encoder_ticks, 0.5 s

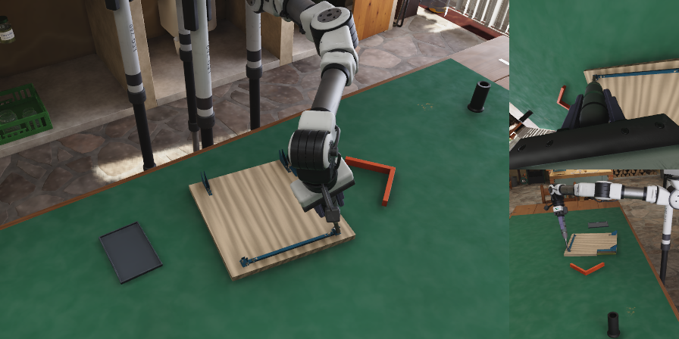R joints 35 98 108 48 82 104 -40, 632 -492 149, 10 39 -92, -62 -70 -36, 35. Torso joints 625. Base. Camera 825 -1199 896, -34 66 -67, 89 46 0
2442,3168,3272,2594,2977,3232,1592,35,625,0,0,2048

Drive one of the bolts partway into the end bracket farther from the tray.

2438,3167,3272,2600,2977,3231,1589,0,625,0,0,2048
